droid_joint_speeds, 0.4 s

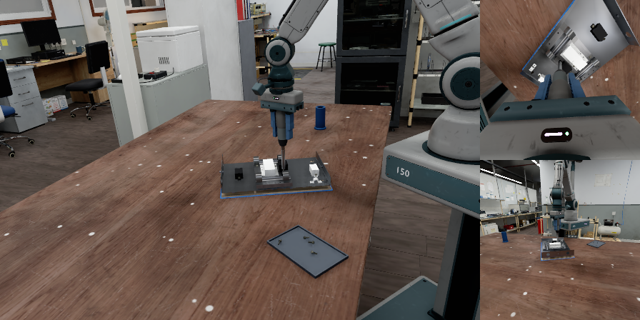R joints 74 27 17 119 -14 36 -64, 281 -374 150, 0 0 -100, 30 -95 0, 34. Torso joints 524. Base. Camera 864 394 497, -45 -80 -40, -85 52 -7

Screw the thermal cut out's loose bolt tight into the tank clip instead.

[-0.03, -0.09, -0.07, -0.18, 0.16, 0.26, 0.28, 1.00, 0.000, 0.000, 0.000, 0.000]
